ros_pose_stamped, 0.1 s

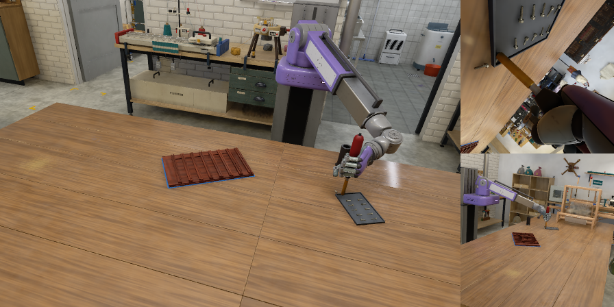R 704 155 115, 12 -99 -12, 97 14 -21, 0, tips 35 65 102, 19 34 78, 5 29 74, -9 26 68, -20 28 67. Base. Camera 1623 38 663, -83 -20 -52, -27 96 5
pose: {position: {x: 0.7037, y: 0.1554, z: 0.1145}, orientation: {x: 0.433, y: 0.609, z: -0.492, w: 0.447}}
gripper: {position: 0.0000}
thumb: {thumb_x: 0.0350, thumb_y: 0.0653, thumb_z: 0.1016}
index: {index_x: 0.0191, index_y: 0.0341, index_z: 0.0777}
middle: {middle_x: 0.0052, middle_y: 0.0290, middle_z: 0.0740}
ring: {ring_x: -0.0087, ring_y: 0.0260, ring_z: 0.0682}
little: {little_x: -0.0198, little_y: 0.0277, little_z: 0.0665}
base: {forward: 0.0000, left: 0.0000, turn_left: 0.000}

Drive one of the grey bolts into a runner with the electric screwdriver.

pose: {position: {x: 0.7049, y: 0.1532, z: 0.1166}, orientation: {x: 0.431, y: 0.608, z: -0.494, w: 0.448}}
thumb: {thumb_x: 0.0338, thumb_y: 0.0666, thumb_z: 0.1010}
index: {index_x: 0.0192, index_y: 0.0331, index_z: 0.0759}
middle: {middle_x: 0.0051, middle_y: 0.0289, middle_z: 0.0739}
ring: {ring_x: -0.0084, ring_y: 0.0255, ring_z: 0.0664}
little: {little_x: -0.0175, little_y: 0.0287, little_z: 0.0534}
base: {forward: -0.0001, left: 0.0002, turn_left: 0.000}
